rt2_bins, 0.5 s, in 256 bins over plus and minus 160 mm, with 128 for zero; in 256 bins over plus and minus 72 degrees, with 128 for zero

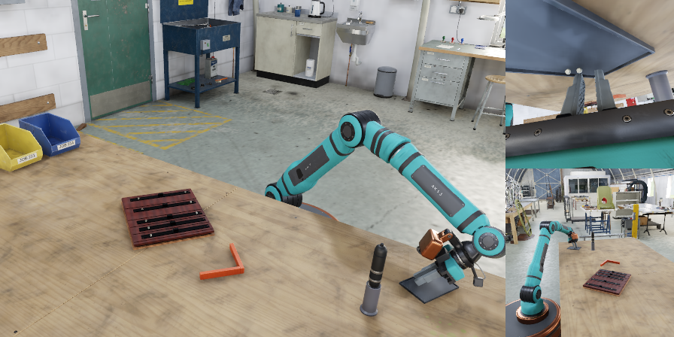R 495 684 24, 25 -67 -70, 94 35 0, 16. Base. Camera 1671 808 858, -77 -47 -43, -54 84 5

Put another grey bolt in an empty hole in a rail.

0 125 136 128 128 128 128 218 128 128 128
